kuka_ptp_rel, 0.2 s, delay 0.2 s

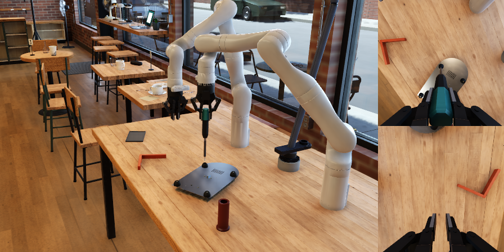R joints -22 14 -12 113 4 54 98, 400 -399 960, 0 0 -100, 100 0 0, 18. L joints 41 40 -32 59 21 85 49, 374 -137 1037, 0 0 -100, -88 47 0, 27. Camera 1146 1254 1576, -42 -84 -35, -90 44 0

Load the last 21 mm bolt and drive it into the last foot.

L: PTP_REL {A1 -0.12, A2 0.03, A3 0.01, A4 0.86, A5 0.04, A6 -0.84, A7 -0.18}
L: GRIP(17.5)
